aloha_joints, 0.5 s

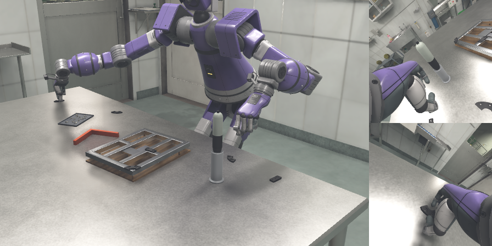R joints 64 53 -13 43 14 -80 86, 423 -702 2, 1 0 -100, -35 -94 0, 16, tips 17 25 107, 17 69 108, 6 43 74, -10 40 66. L joints 7 61 38 110 67 -73 1, 422 480 143, 0 -1 -100, -100 0 0, 16, tips 17 -25 106, 17 -69 107, 7 -43 74, -10 -40 66. Torso joints 384. Base. Camera 1415 1164 636, -67 -65 -35, -69 72 -1
[0.117, 1.062, 0.670, 1.923, 1.176, -1.268, 0.023, 0.17, 0.017, -0.025, 0.106, 0.017, -0.069, 0.107, 0.007, -0.043, 0.074, -0.010, -0.040, 0.066, 1.114, 0.926, -0.222, 0.750, 0.239, -1.394, 1.499, 0.17, 0.017, 0.025, 0.107, 0.017, 0.069, 0.108, 0.006, 0.043, 0.074, -0.010, 0.040, 0.066, 0.384, 0.000, 0.000, 0.000]

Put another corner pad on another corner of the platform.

[0.118, 1.062, 0.669, 1.924, 1.176, -1.268, 0.024, 0.17, 0.017, -0.025, 0.107, 0.017, -0.069, 0.107, 0.007, -0.043, 0.074, -0.010, -0.040, 0.066, 1.116, 0.915, -0.223, 0.723, 0.234, -1.365, 1.504, 0.15, 0.017, 0.026, 0.106, 0.017, 0.068, 0.108, 0.006, 0.043, 0.074, -0.010, 0.040, 0.066, 0.384, 0.000, 0.000, 0.000]
